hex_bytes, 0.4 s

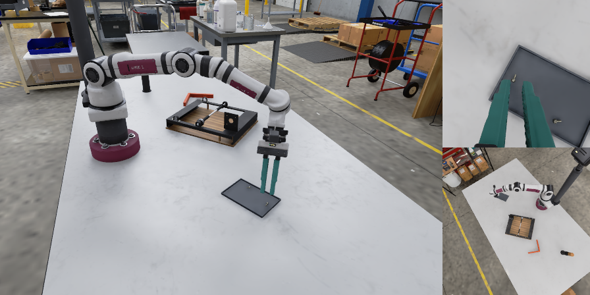R 137 531 651, -10 89 -44, -95 4 31, 15. Camera 575, 1 52 86, 100 -1 0

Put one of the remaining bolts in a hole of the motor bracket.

7A28C27C377D692B24D0F
